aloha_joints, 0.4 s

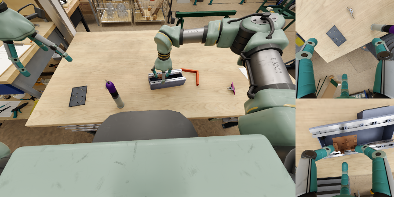R joints 96 24 -107 95 -114 95 -18, 501 -112 90, -3 -7 -100, -51 -85 7, 58, tips 0 -38 147, 33 20 146, -30 18 146. L joints 125 63 -104 104 -117 128 -95, 430 373 305, 0 0 -100, 0 -100 0, 142, tips 0 82 147, 71 -41 147, -71 -41 147. Torso joints 306. Base. Camera 92 -2 563, 49 -3 -87, -5 -100 0
[2.175, 1.093, -1.821, 1.812, -2.037, 2.237, -1.650, 1.00, 0.000, 0.082, 0.147, 0.071, -0.041, 0.147, -0.071, -0.041, 0.147, 1.673, 0.422, -1.867, 1.666, -1.989, 1.650, -0.307, 0.41, 0.000, -0.038, 0.147, 0.033, 0.020, 0.146, -0.030, 0.018, 0.146, 0.306, 0.000, 0.000, 0.000]

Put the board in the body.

[2.175, 1.094, -1.820, 1.812, -2.037, 2.237, -1.651, 1.00, 0.000, 0.082, 0.147, 0.071, -0.041, 0.147, -0.071, -0.041, 0.147, 1.604, 0.412, -1.886, 1.642, -2.029, 1.595, -0.289, 0.38, 0.000, -0.036, 0.146, 0.030, 0.017, 0.146, -0.031, 0.017, 0.146, 0.306, 0.000, 0.000, 0.000]
